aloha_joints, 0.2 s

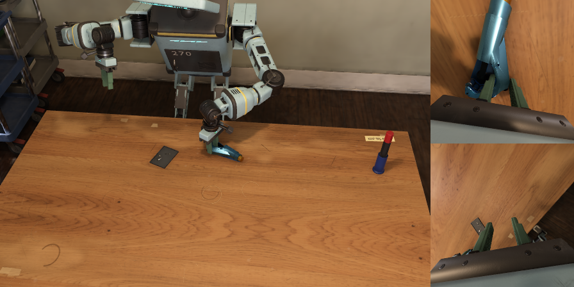R joints 129 65 -74 124 -90 98 -76, 466 -300 1032, 34 0 -94, -68 -70 -25, 40. L joints 103 29 -80 86 75 -91 116, 561 150 792, 0 1 -100, 87 -50 0, 30. Torso joints 361. Base. Camera 1944 378 2157, -72 -11 -69, -12 99 -3
[1.796, 0.505, -1.391, 1.508, 1.304, -1.587, 2.027, 0.28, 2.254, 1.138, -1.284, 2.160, -1.575, 1.705, -1.331, 0.36, 0.361, 0.000, 0.000, 0.000]

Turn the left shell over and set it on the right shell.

[1.794, 0.507, -1.393, 1.513, 1.299, -1.582, 2.031, 0.00, 2.254, 1.139, -1.284, 2.160, -1.574, 1.706, -1.331, 0.36, 0.360, 0.000, 0.000, 0.000]
